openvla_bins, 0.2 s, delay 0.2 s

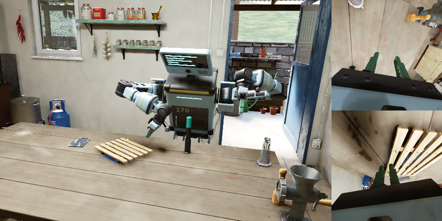R -110 157 1633, -49 74 47, -40 29 -87, 14. L 412 5 1409, -12 98 -16, -21 -18 -96, 44. Base. Camera 691, 3 -96 -26

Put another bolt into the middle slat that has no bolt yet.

127 119 126 128 129 128 33 128 128 128 128 128 128 101 128 128 128
